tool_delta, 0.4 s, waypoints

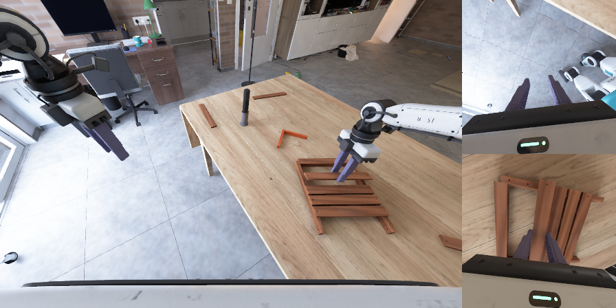R 416 511 323, 0 98 -19, 1 -19 -98, 35. L -317 318 278, 0 100 0, 87 0 -49, 50. Base. Head 0 50. Camera 576, 0 77 64, 100 0 0

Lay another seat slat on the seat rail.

R501499506500500500490 L500500500 B500500500
